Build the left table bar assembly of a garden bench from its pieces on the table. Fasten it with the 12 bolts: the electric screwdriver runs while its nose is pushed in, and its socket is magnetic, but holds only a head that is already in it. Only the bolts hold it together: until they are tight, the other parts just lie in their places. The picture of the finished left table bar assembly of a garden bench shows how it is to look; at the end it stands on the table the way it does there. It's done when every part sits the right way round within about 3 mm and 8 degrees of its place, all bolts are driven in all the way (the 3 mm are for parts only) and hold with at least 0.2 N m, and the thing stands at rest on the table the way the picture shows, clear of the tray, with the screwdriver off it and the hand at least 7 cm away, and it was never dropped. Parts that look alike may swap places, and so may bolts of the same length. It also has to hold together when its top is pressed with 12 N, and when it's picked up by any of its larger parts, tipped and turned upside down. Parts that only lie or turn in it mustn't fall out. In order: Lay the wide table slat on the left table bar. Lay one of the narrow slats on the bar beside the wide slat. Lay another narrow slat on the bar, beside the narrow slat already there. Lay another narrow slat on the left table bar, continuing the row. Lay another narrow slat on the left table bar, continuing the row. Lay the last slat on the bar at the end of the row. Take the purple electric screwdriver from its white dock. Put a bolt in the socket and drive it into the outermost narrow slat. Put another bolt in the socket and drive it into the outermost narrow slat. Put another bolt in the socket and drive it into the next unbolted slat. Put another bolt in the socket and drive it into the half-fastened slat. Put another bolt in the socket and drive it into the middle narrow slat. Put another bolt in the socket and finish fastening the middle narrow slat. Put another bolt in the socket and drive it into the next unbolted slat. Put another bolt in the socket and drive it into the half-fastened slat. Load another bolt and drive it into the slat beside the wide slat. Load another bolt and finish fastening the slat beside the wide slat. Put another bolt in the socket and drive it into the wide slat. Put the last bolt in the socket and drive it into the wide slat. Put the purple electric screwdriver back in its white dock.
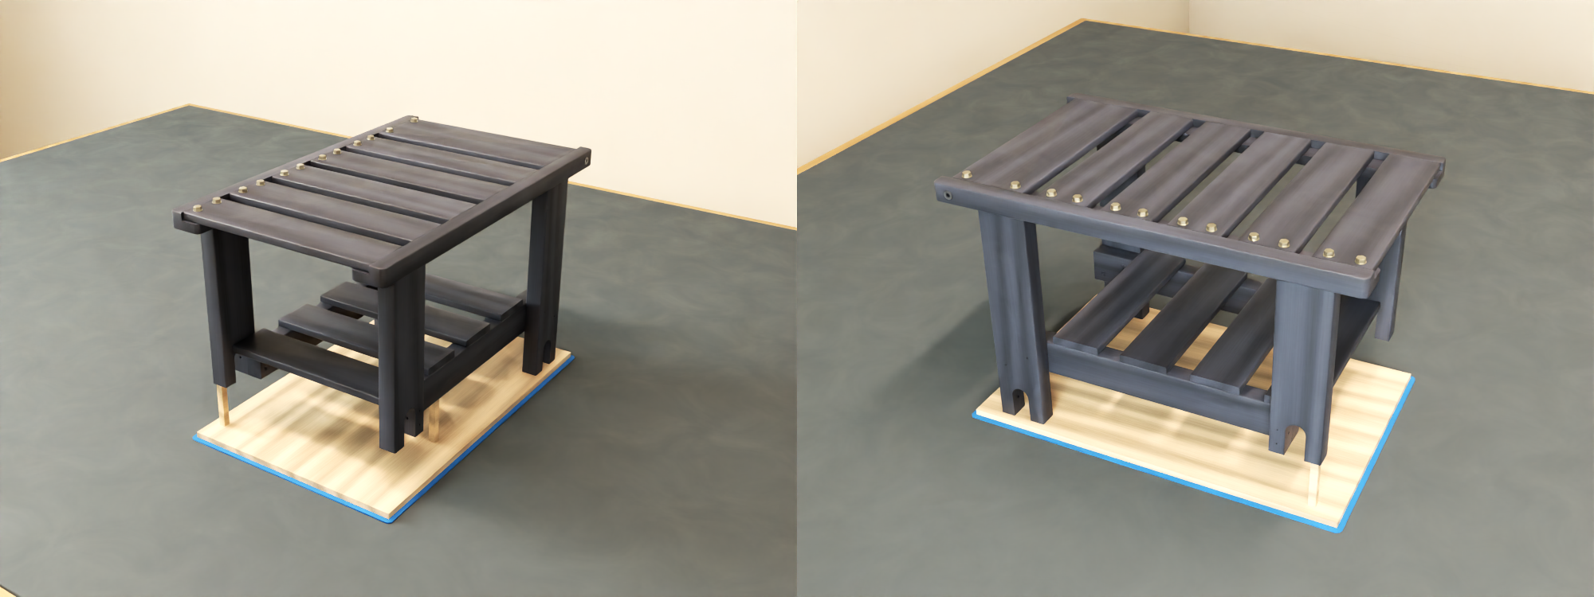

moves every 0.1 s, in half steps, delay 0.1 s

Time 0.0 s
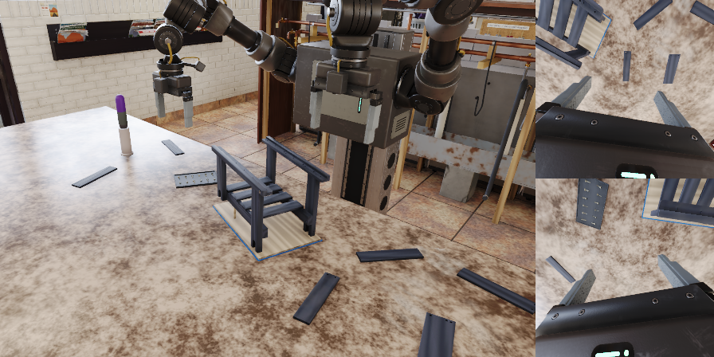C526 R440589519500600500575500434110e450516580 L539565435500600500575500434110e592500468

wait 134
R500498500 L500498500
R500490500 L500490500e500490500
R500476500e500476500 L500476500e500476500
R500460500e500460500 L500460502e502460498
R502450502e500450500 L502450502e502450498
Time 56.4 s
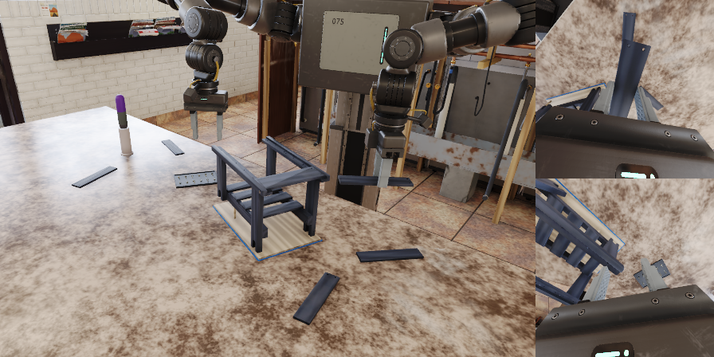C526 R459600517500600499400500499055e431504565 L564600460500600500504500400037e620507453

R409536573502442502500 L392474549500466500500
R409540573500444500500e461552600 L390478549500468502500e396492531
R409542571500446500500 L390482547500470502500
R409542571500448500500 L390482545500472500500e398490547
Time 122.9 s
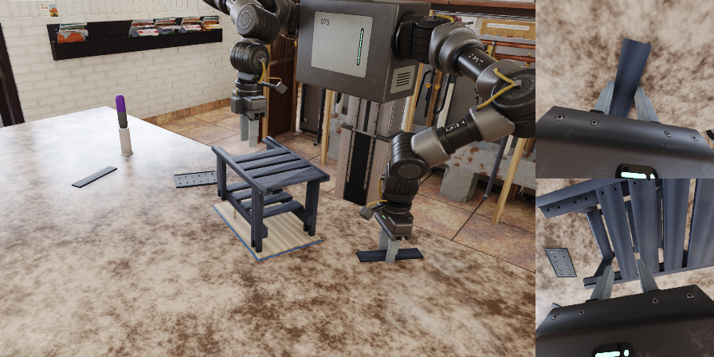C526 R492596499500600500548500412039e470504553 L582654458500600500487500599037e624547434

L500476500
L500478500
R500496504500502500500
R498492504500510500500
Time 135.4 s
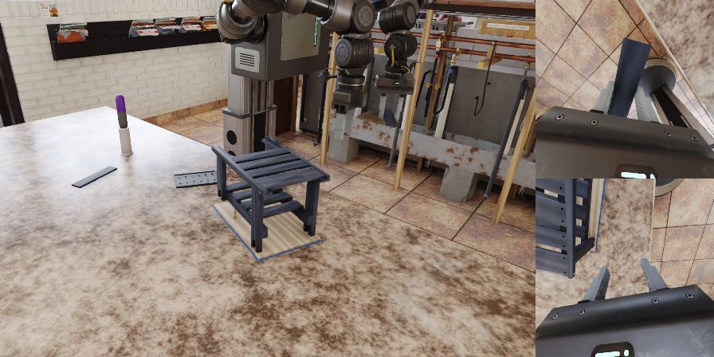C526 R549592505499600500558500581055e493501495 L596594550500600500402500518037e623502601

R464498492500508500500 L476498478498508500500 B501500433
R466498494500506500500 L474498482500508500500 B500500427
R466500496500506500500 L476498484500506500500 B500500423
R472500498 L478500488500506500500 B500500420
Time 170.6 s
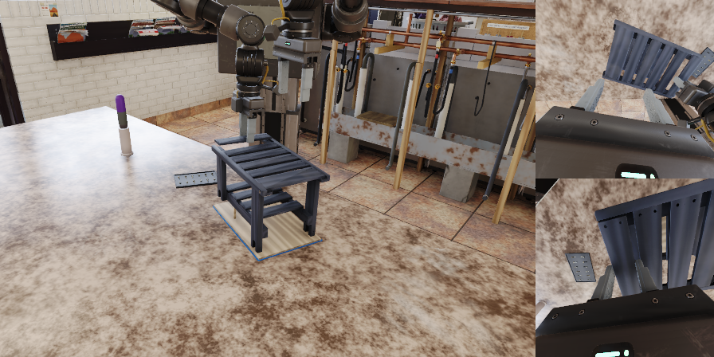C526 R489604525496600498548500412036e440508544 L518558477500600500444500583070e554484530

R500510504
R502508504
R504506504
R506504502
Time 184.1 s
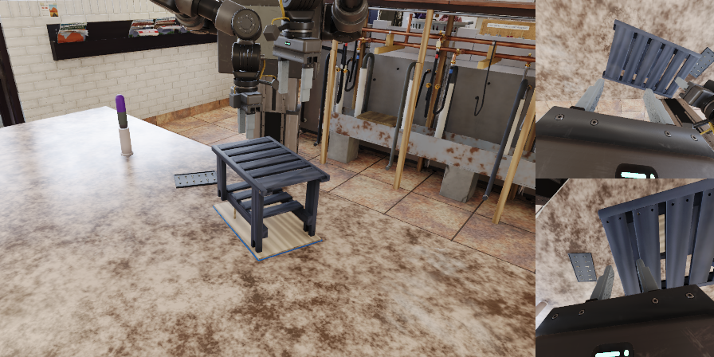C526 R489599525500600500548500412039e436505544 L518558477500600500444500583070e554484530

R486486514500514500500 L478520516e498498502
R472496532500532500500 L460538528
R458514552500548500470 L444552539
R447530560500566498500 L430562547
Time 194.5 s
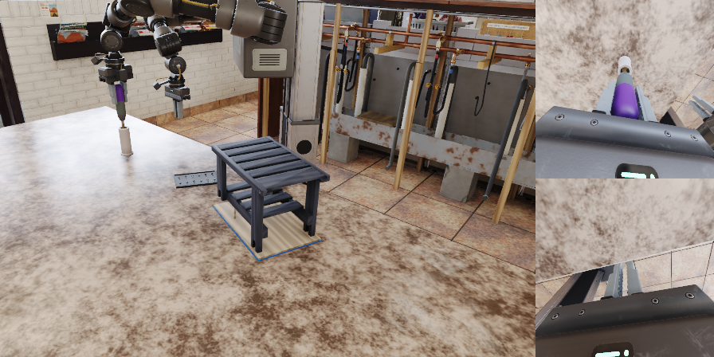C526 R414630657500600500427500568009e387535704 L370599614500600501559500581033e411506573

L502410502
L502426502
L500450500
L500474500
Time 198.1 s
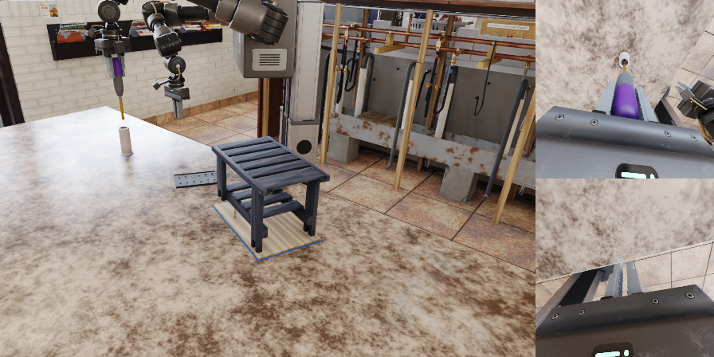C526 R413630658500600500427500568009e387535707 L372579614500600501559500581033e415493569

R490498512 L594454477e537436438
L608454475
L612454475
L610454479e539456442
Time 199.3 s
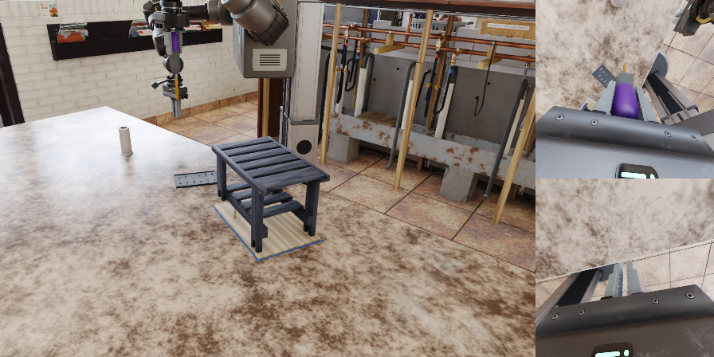C526 R411630660500600500427500568009e387535709 L430555600499600501558500581033e440468538

L528486492
L512494498
hold
hold
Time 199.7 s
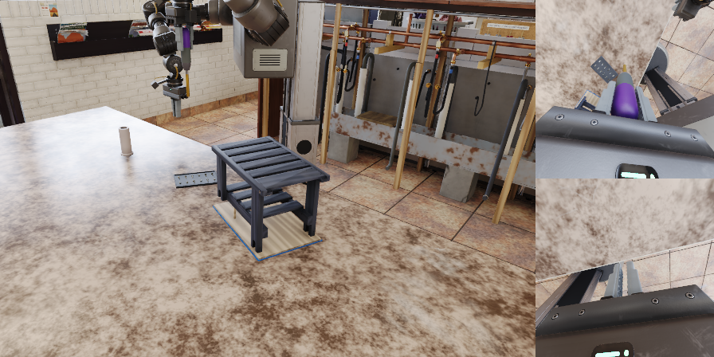C526 R411630660500600500427500568009e387535709 L436552598500600501558500581033e442466536

L500498500
hold
R500500498 L502498498 B500500504
R498500492500498500500 L504498494500498500500 B500500512
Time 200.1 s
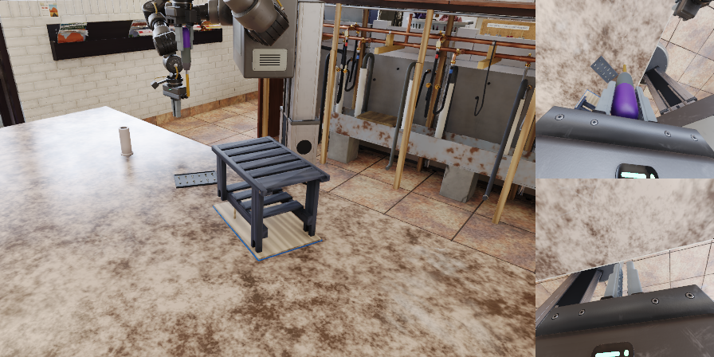C526 R411630660500600500427500568009e387535709 L436552598500600501558500581033e442467536

R498500482500494500500 L508498486500494500500 B500500523
R498500472500492500500 L514498478500492500500 B500500533
R498500466500490500500 L518498474500490502500 B500500542
R500500466500490500500 L518498476500490502500 B500500551
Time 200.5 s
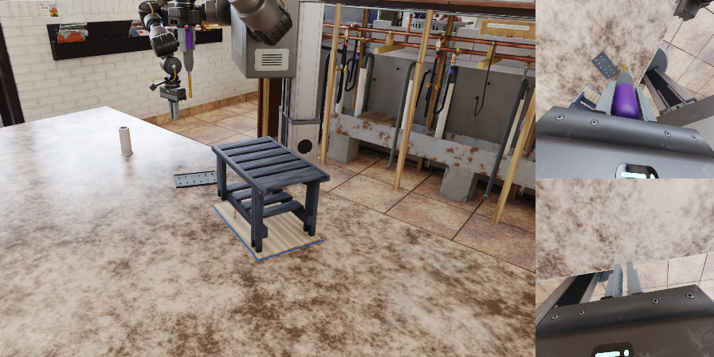C526 R410630650500600500419500559009e382535694 L441552591500600500549500587033e454467527

R500498468500490500500 L518498478500492500500e522496480 B500500558
R502498472500492500500 L518496482500492498500e564448505 B500500565
R502498474500492500500 L518496484500492500500e633362585 B500500571
R506500478500494500500 L496466512474522520500e650312723 B500500577
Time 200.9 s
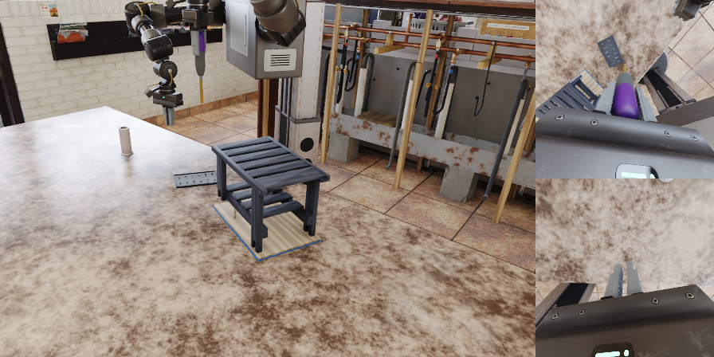C526 R410630626500600500408500539009e376535664 L454553575500600500527500596033e487456523

R508498482500494502500 L494488520452542510500e548364762 B500500580
R508498490 L500496520462530498500 B500500583
R500500494498496500500 L502506510490506492500 B500500584
R498504484 B500500587
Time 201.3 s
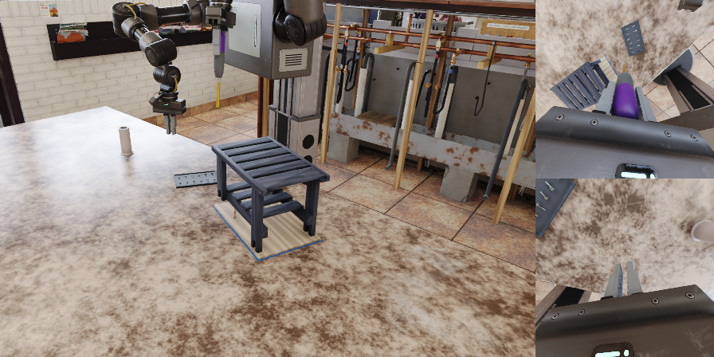C526 R419630602499600500401499513009e376535629 L471551569499598479522521595033e515439554

R504502482502498500500 L504502482504498500500 B500500585
R508498494 B500500584
R502496510 L504494510 B500500580
R494496516498502500500 L496494512496502500500 B500500575
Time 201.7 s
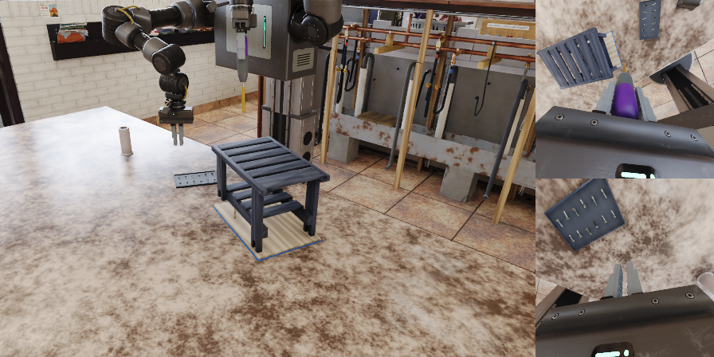C526 R432630577500600501401500487009e383535597 L490552558504598482496518598033e536439557

R488500512500504500500 L488500504496504498500 B500500570
R486502508500504500500 L490486494508492512500 B500500565
R488502508500506500500 L516502492544460522500e611558367 B500500558
R488500514500506500500 L524510490e600592325 B500500549
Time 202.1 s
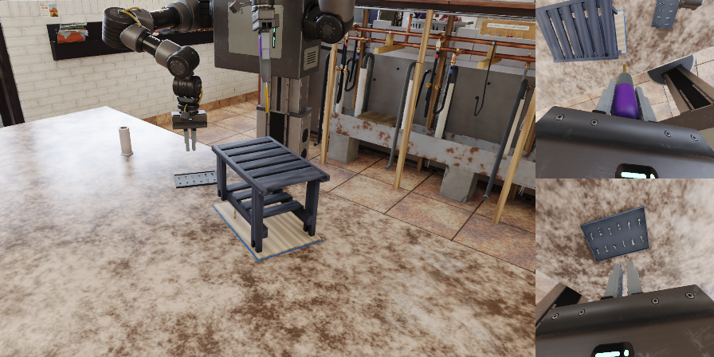C526 R443630566500600500405500470009e391535576 L504550556503599485473515595033e560442555

R486498516500508500500 L510516492520486506500e535600346 B500500540
R478500518500508500500 L478502494498506498500e479572406 B500500531
R466502526500510498500 L458496508498510498500e467556436 B500500521
R464500528500510498500 L456494510498510498500e464542452 B500500511
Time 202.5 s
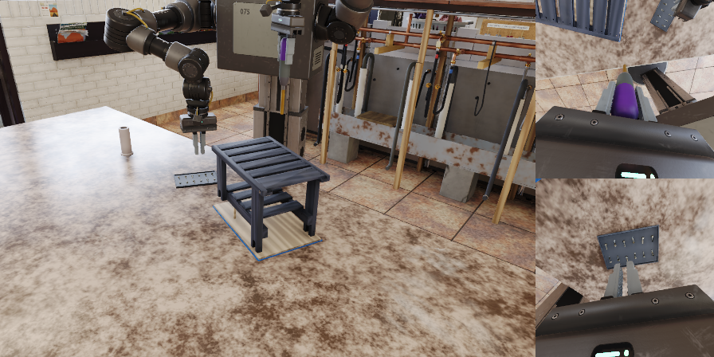C526 R449630562499600500406499465009e394535567 L516553554498600500453499588033e572459537

R472498524500510500500 L466496504500512498500e464530466
R480500518500508502500 L478500498500510500500e468524476
R488500510 L486500496
R492500508500504500500 L490498500e488512488
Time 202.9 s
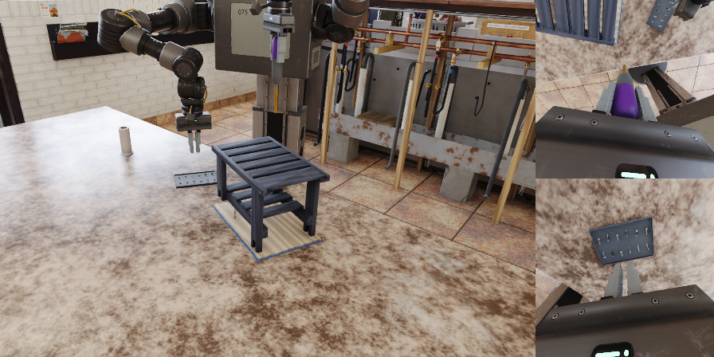C526 R444630565500600500405500470009e390535569 L510552555499600500458500591033e567464532

R494498506 L494498504500502500500e490520482
L498498504
R500500500 L500498500e500496504
L502498498e500498502
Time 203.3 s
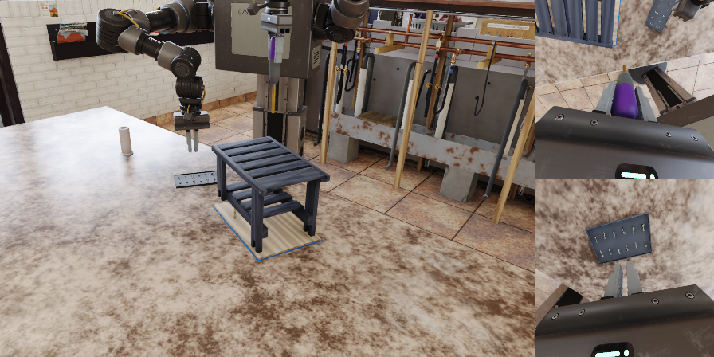C526 R443630566500600500404500471009e389535570 L509552556499600500459500591033e566466530

R502500500
hold
hold
hold
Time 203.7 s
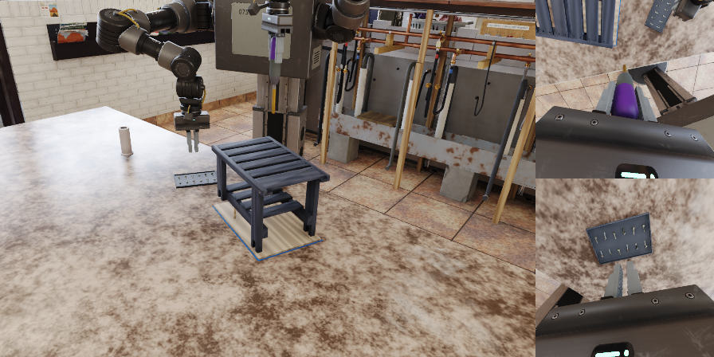C526 R443630566500600500404500471009e389535570 L509552555499600500459500591033e566466530

hold
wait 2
L500502502
L498510502
L498518502
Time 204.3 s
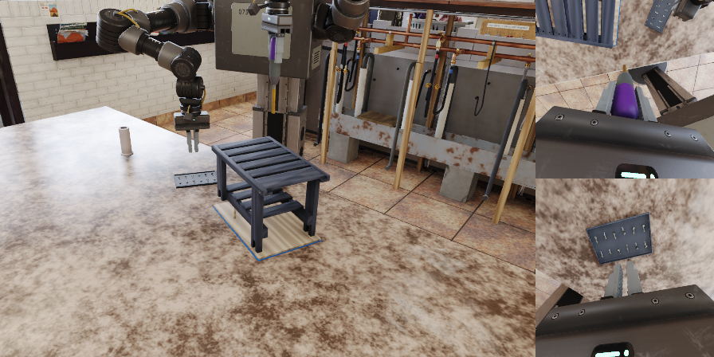C526 R443630566500600500404500471009e389535570 L509553556499600500459500591033e565466529

L498522500
L498520500
L498512502
L498506502
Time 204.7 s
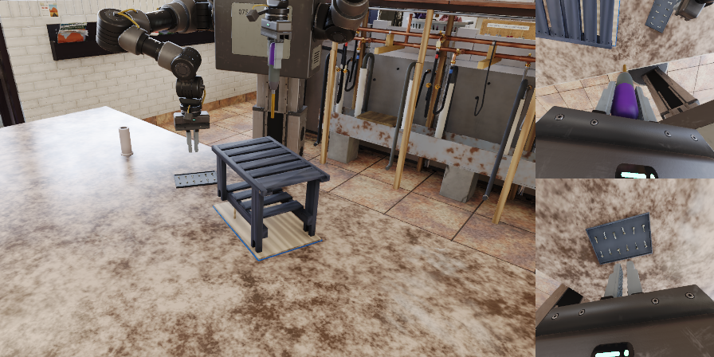C526 R443630566500600500404500471009e389535570 L509557555499600500459500591033e563469527

L500502502
hold
L500500502
hold
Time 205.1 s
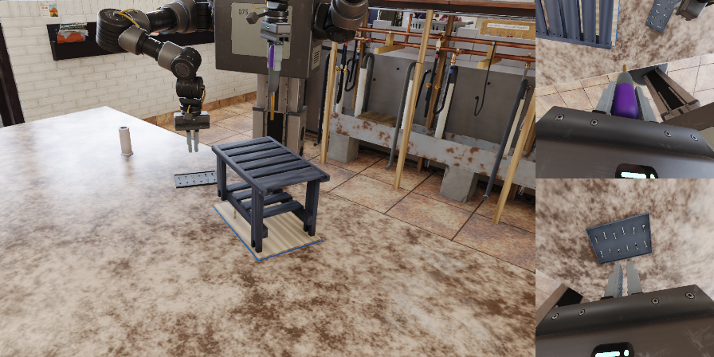C526 R443630566500600500404500471009e389535570 L509558556499600500459500591033e562469527

L500500502
hold
hold
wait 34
R502508498
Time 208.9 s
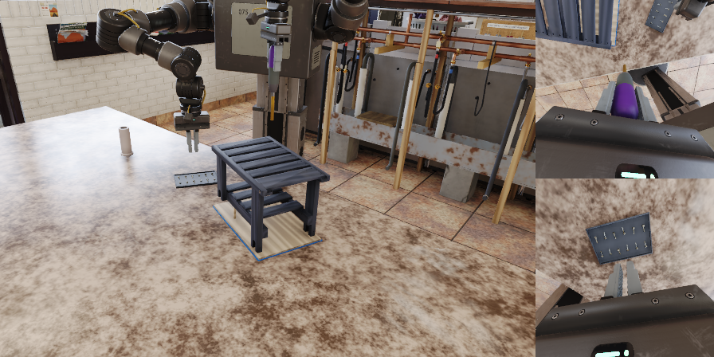C526 R443630566500600500404500471009e389535570 L509558556499600500459500591033e562469527

R506520494
R510536490
R512544486
R512548484500502500500
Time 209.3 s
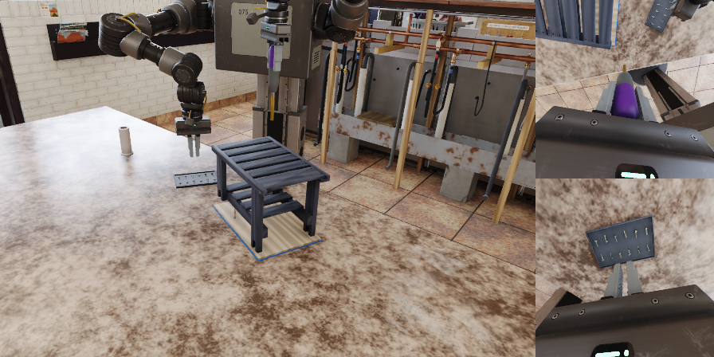C526 R445636564500600500404500471009e391540569 L509558556499600500459500591033e562469527

R514548484
R514548486
R514546486498502500500
R512544486
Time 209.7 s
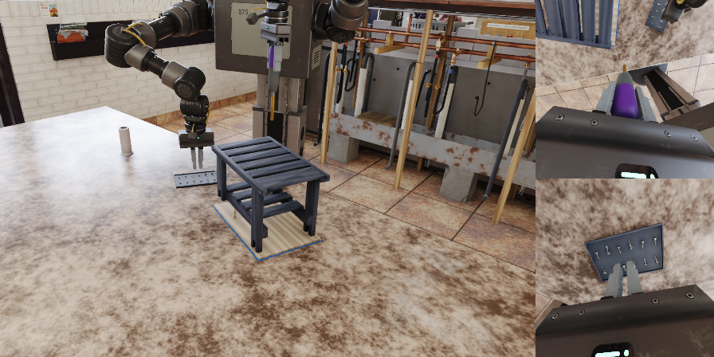C526 R448646561500600501404500472009e395548569 L509558556499600500459500591033e562469527

R512538488
R508528492
R506520498
R502510500
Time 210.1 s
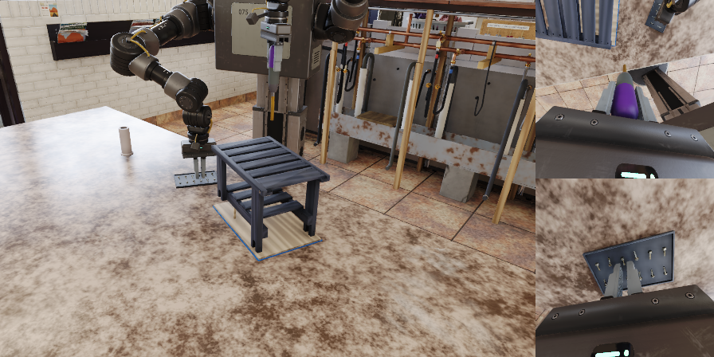C526 R449652559500600500404500473009e397553568 L509558556499600500459500591033e562469527

R502508500
R500506500
R500506500
R498504500
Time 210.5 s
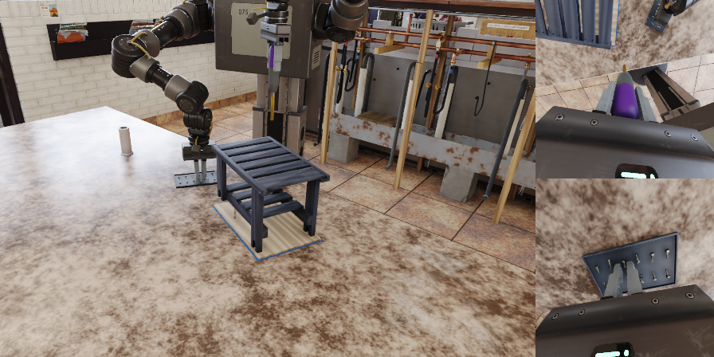C526 R450654559500600500404500473009e397554569 L509558556499600500459500591033e562469527

R500504500
R500504502500500500491
L500498500
hold
hold
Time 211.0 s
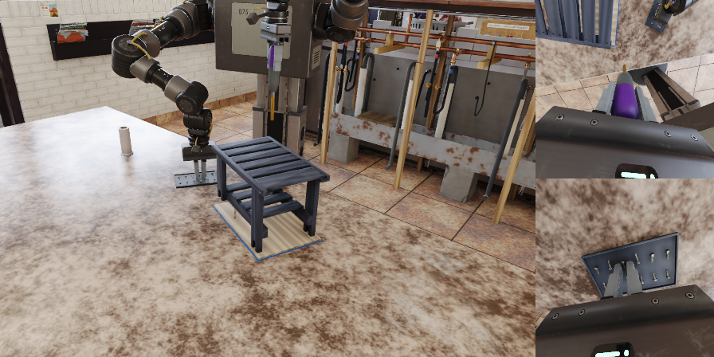C526 R450654559500600500404500473002e397554569 L509558556499600500459500591033e562469527

R498504500
hold
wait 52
R498502500
R500490500498498496500
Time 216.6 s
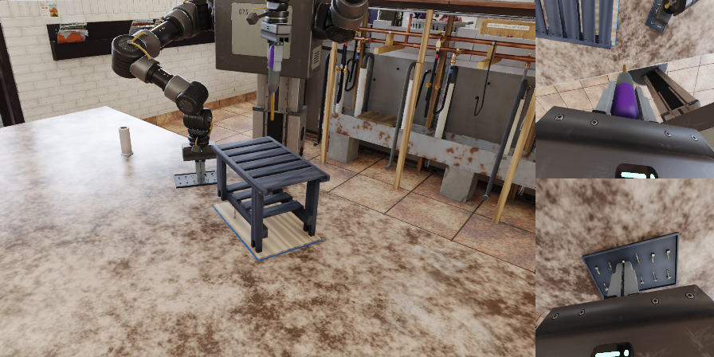C526 R450654559500600500404500473002e397554569 L509558556499600500459500591033e562469527

R504476500494494490500
R514452498484486476500
R526436498474476462500 L498498504
R536426498464470450500e385490587 L490496510
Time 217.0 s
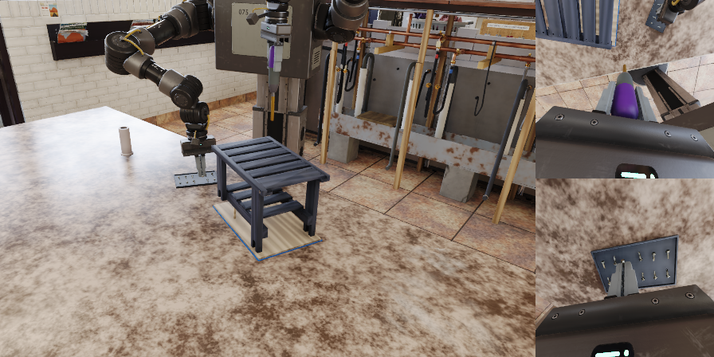C526 R452646559515599491407510464002e387551575 L509558556499600500459499591033e562469527

R542424498457466444500 L476496518
R542424498451466444500 L452494530
R540426498445468443500 L434494541
R540428496443472445500 L422492551e410484529
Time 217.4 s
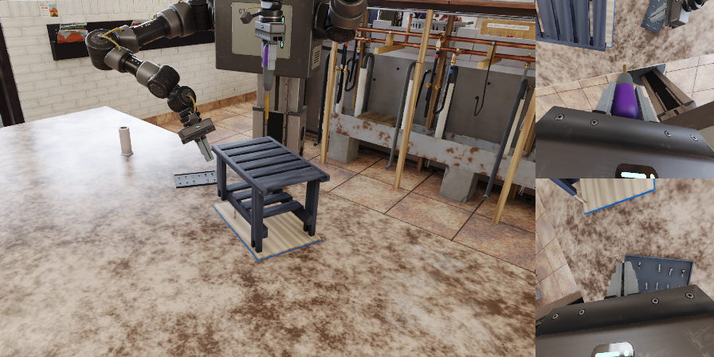C526 R461631558552580470425525438002e367556598 L501558561499600500459500591033e552468529

R542426498438474447500 L423494553
R546424496436478451500 L442494541
R552424494434482451500 L466496528
R556432487436488455500e518570546 L488498512
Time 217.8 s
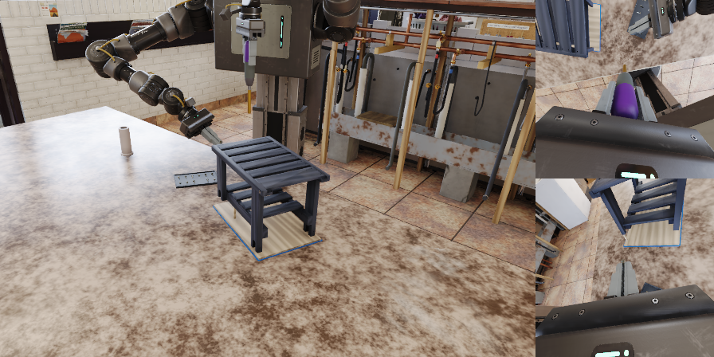C526 R470617558579542455444516418002e362568617 L488557570500600500459500591033e538466534

R558442485442492459500 L498502502
R548464484458496472500 L502504498
R536484486474498482500
R520496490488500492500 L500502502
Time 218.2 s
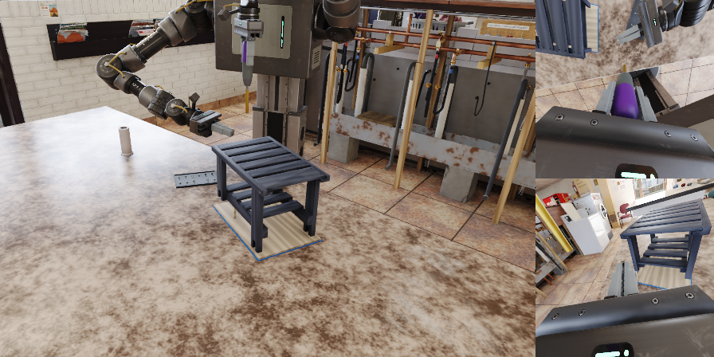C526 R479609554586511450450501414002e368579619 L488558570499600500459499591033e537467534

hold
hold
L502500500
hold
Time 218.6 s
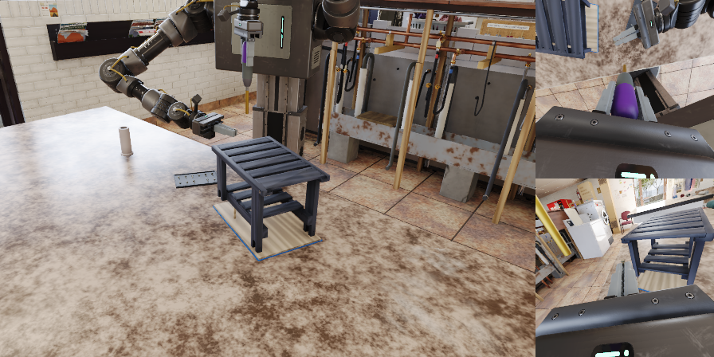C526 R480609554586509449449500414002e369580619 L488558570499600500459500591033e536467534

hold
hold
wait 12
L496498494
L490498486
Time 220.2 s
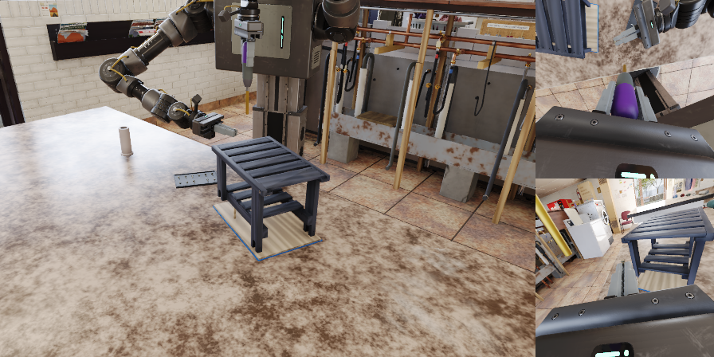C526 R480609554586509450449500414002e369580619 L488558570499600500459500591033e536467534

L476500470
L460502454
L451508442
L451512440e478516496
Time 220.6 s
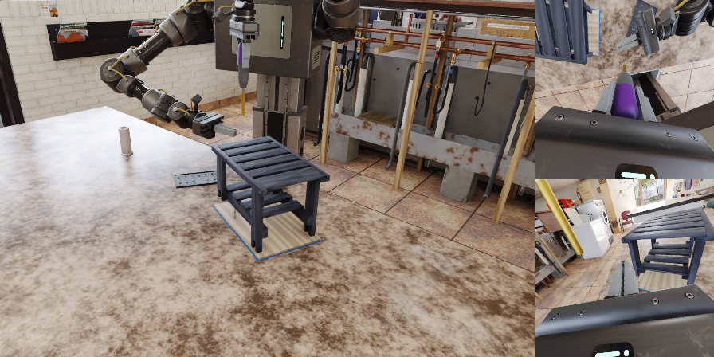C526 R480609554586509450449500414002e369580619 L483559563499600500459499591033e534470533

L462516454
L478518472
L492516490
R502498502 L500514498
